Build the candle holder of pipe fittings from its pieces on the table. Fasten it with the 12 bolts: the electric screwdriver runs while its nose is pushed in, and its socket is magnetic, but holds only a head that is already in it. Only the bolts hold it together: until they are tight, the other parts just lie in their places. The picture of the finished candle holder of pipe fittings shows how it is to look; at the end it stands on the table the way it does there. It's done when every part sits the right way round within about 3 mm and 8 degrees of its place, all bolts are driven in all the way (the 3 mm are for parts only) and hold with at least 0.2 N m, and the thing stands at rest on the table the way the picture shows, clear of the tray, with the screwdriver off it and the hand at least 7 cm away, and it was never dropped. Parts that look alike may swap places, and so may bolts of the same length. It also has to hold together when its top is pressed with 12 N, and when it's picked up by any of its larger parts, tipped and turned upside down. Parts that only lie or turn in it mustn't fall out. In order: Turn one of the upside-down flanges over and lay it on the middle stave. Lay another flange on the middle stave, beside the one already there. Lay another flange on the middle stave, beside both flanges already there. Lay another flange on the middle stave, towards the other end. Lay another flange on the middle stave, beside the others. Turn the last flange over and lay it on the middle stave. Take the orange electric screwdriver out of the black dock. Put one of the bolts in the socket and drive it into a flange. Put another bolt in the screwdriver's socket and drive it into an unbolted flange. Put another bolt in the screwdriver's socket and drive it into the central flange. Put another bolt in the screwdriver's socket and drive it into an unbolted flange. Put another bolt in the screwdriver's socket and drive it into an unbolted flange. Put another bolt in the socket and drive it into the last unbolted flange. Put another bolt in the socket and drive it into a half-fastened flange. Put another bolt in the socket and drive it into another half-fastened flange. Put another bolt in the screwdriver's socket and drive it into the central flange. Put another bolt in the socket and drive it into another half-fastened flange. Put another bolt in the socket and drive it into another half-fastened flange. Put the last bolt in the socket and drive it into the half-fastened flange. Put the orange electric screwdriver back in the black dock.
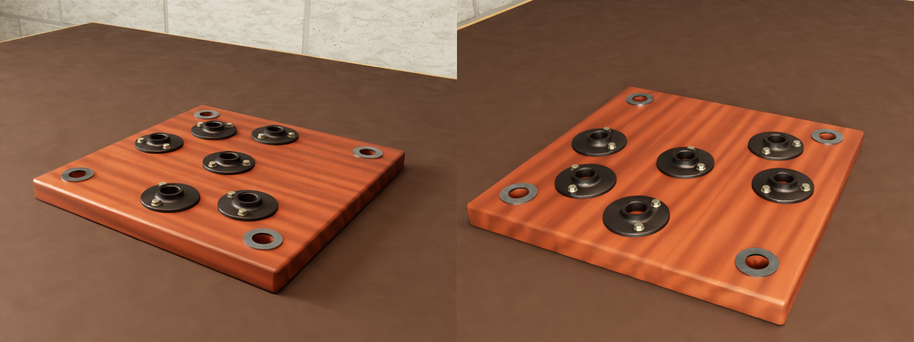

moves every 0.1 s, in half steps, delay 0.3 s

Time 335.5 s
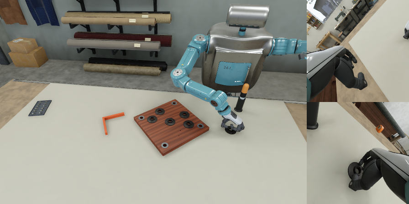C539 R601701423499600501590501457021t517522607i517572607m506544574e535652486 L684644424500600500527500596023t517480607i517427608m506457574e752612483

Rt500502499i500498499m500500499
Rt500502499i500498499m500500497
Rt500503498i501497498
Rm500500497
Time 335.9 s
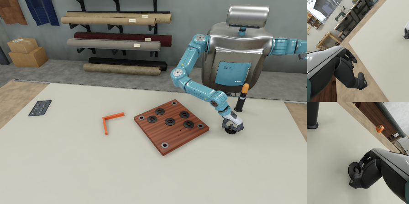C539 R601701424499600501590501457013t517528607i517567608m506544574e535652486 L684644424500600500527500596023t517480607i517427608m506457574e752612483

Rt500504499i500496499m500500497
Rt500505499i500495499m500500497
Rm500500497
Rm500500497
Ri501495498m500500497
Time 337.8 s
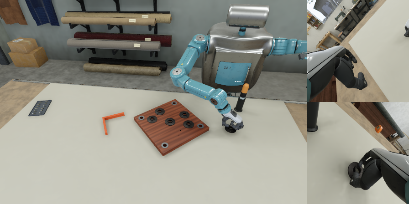C539 R600697423499600501590501455012t518528607i518566607m506545563e534651486 L684644424500600500527500596023t517480607i517427608m506457574e752612483

R440464490502518501500
R435476488500520500500
R428488488500520500500
R424494489500518500500e467488525
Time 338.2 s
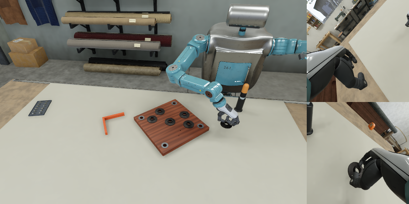C539 R590687422499600501584501446012t518528607i518566607m506545563e528647489 L684644424500600500527500596023t517480607i517427608m506457574e752612483

R424498489500520500500
R424500487499520502500t500506498
R424502489499518502500
R422502488500518500500
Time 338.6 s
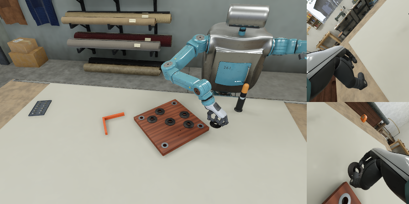C539 R575684420499600501575501434012t518528607i518566607m506545563e521644494 L684644424500600500527500596023t517480607i517427608m506457574e752612483

R422500488500520500500
R424498489500520500500
R424502489499518502500
R424508489499518502500
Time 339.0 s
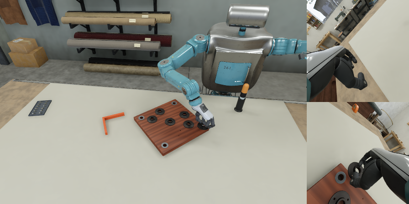C539 R558685418499600501565501424012t518528607i518566607m506545563e516643499 L684644424500600500527500596023t517480607i517427608m506457574e752612483

R430514489500518500500e488496511
R438520491500518500500
R454524494499514502500
R470524495499508502500
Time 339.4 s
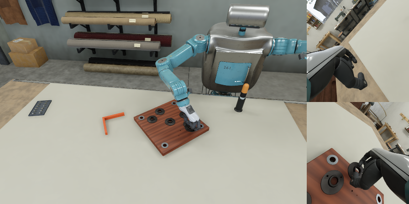C539 R542686415499600501554501416012t518528607i518566607m506545563e513643503 L684644424500600500527500596023t517480607i517427608m506457574e752612483

R484520497
R494512498500502500500
hold
R500500500
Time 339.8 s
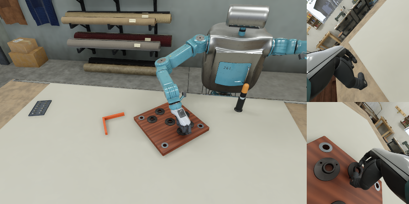C539 R533691414499600501547502412012t518528607i518566607m506545563e512643504 L684644424500600500527500596023t517480607i517427608m506457574e752612483

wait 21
Rt500506497
hold
hold
hold
